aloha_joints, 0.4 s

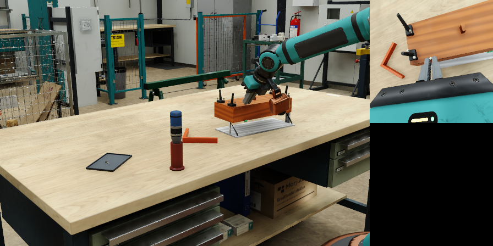R joints -13 -11 122 -18 34 -152, 644 95 138, 61 -3 -79, -6 -100 -1, 6. Camera -587 1229 505, 80 -54 -26, -57 -82 -2
[-0.228, -0.192, 2.131, -0.312, 0.595, -2.647, 0.05]

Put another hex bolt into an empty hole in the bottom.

[-0.226, -0.191, 2.133, -0.307, 0.593, -2.654, 0.00]
